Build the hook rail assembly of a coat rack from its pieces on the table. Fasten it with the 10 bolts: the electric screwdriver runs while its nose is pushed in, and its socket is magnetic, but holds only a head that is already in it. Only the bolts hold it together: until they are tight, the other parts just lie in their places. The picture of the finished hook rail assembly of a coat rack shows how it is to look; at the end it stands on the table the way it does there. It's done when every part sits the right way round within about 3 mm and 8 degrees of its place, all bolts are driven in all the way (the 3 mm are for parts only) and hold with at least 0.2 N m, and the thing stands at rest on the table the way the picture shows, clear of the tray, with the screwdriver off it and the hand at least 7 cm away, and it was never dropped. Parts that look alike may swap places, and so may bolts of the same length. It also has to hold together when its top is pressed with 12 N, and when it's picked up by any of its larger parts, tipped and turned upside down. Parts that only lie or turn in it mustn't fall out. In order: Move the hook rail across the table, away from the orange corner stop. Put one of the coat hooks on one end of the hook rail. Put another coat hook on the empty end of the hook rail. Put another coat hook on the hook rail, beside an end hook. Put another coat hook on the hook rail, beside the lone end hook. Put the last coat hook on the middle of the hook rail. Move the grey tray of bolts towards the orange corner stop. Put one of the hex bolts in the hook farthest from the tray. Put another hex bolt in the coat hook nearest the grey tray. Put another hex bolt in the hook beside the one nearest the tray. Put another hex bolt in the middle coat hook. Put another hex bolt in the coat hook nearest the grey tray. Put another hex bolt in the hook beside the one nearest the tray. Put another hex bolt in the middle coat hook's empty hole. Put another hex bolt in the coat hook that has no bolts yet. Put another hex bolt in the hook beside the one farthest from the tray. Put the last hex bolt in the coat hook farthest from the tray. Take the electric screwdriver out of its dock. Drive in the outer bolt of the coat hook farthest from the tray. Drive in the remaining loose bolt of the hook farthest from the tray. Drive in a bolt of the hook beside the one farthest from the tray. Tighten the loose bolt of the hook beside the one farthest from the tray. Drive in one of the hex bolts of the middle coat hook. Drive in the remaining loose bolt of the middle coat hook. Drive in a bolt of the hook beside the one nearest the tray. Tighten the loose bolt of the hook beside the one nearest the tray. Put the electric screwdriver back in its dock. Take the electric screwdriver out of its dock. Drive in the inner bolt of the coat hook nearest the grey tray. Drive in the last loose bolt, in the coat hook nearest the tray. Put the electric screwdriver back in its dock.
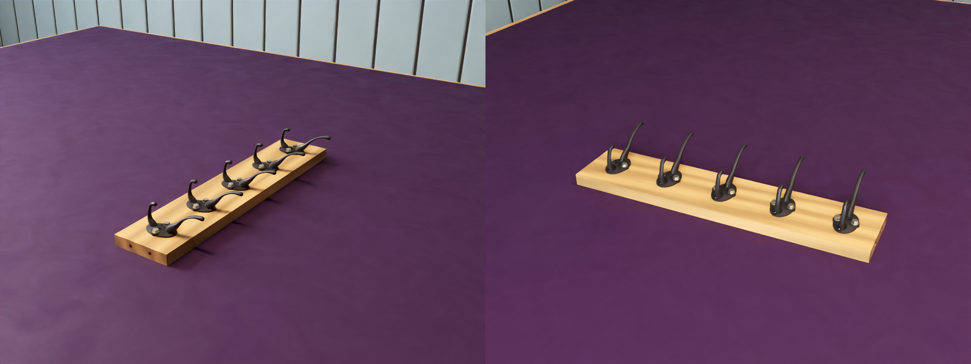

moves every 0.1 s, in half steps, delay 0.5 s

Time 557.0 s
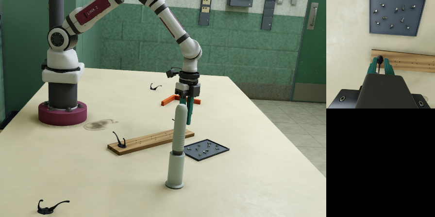C518 R528610559500600499424499435020

R477488428502538502500
R479492426502540502500
R478492424500540502500
R476492424500538500500
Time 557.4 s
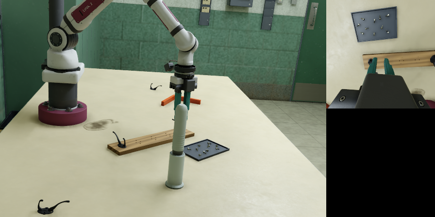C518 R523603547500600500413501451020

R474494423500538500500
R474494421500538500500
R472494421500538498500
R468496419500538498500
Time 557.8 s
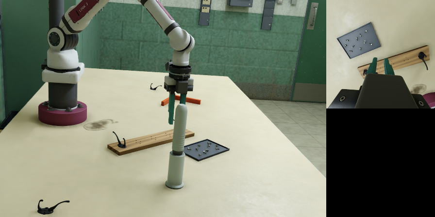C518 R518601531500600503402501478020

R464496422502538500500
R460498422502538500500
R458500423500538498500
R456500423500538498500
